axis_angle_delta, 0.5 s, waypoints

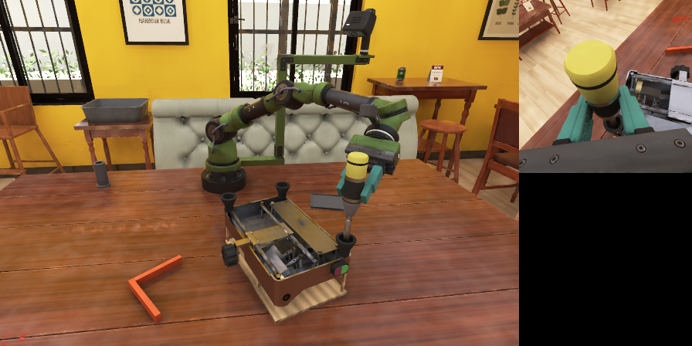R 573 245 256, 59 -59 -55, -71 -70 -1, 37. Camera 1075 -6 535, -90 12 -42, 13 99 1

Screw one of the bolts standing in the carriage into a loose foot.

position: 0.2 -0.1 -0.5; rotation: 0.21 0.96 -0.18 0.8; gripper: 2.8
